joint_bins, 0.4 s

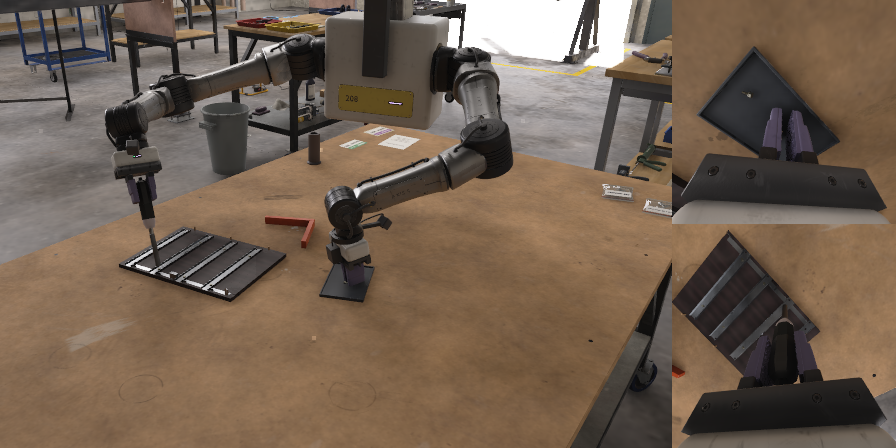R joints 63 55 -60 82 88 -70 -30, 624 -365 164, 31 37 -88, 77 -64 0, 27. L joints 77 21 -103 80 84 -81 -164, 540 106 18, -12 13 -98, 71 71 1, 10. Torso joints 286. Base. Camera 1660 472 705, -85 -31 -43, -35 94 2

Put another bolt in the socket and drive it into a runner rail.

126 140 138 140 139 134 127 0 128 128 128 128 128 128 128 27 128 128 128 128
